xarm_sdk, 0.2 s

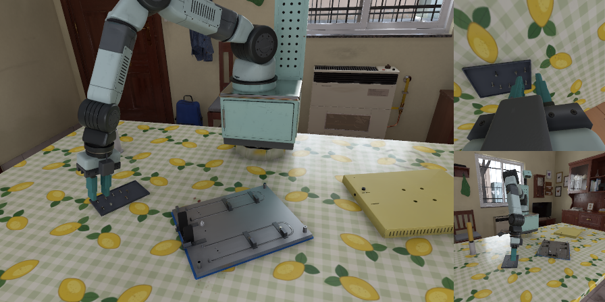R 458 -371 820, 11 -20 -97, 89 -41 18, 26. Camera 1001 154 1282, -85 -25 -46, -26 96 -4
arm.set_servo_cartesian([458.4, -370.7, 820.2, 169.3, 7.8, 63.9])
arm.set_gripper_position(239)

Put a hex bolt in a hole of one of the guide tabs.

arm.set_servo_cartesian([452.4, -379.1, 801.2, 172.8, 8.8, 64.8])
